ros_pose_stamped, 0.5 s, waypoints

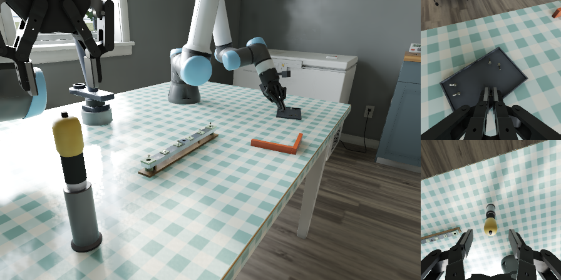R 508 -392 276, -1 0 -100, -26 -97 0, 63. L 478 528 30, 57 -18 -80, -31 -95 0, 6. Camera 843 -585 342, -49 78 -39, 84 54 3
right_pose: {position: {x: 0.5078, y: -0.3924, z: 0.2763}, orientation: {x: -0.991, y: 0.132, z: 0.003, w: 0.001}}
right_gripper: {position: 0.0625}
left_pose: {position: {x: 0.4780, y: 0.5282, z: 0.0298}, orientation: {x: 0.937, y: -0.149, z: 0.311, w: 0.049}}
left_gripper: {position: 0.0060}

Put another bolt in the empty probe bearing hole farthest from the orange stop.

right_pose: {position: {x: 0.5077, y: -0.3925, z: 0.2764}, orientation: {x: -0.991, y: 0.132, z: 0.004, w: 0.002}}
left_pose: {position: {x: 0.4780, y: 0.5283, z: 0.0346}, orientation: {x: 0.937, y: -0.149, z: 0.311, w: 0.049}}
left_gripper: {position: 0.0005}
